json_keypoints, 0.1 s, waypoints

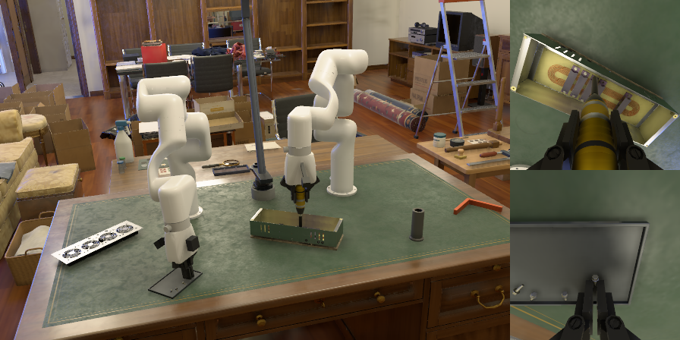R 528 -379 29, 8 8 -99, -71 70 0, 4. L 414 28 176, 1 -1 -100, -12 -99 1, 32. Camera 1867 -446 856, -91 20 -36, 23 97 -5
{"right": {"points": [519.4, -388.2, 148.6, 537.0, -387.2, 29.3, 519.9, -370.4, 29.3]}, "left": {"points": [412.8, 29.0, 296.3, 410.5, 2.4, 176.4, 416.5, 54.3, 176.2]}}

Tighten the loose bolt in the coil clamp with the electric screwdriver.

{"right": {"points": [519.6, -387.3, 144.6, 535.2, -385.1, 25.2, 521.0, -371.1, 25.3]}, "left": {"points": [412.8, 29.6, 296.3, 412.3, 18.4, 176.4, 414.8, 38.2, 176.2]}}
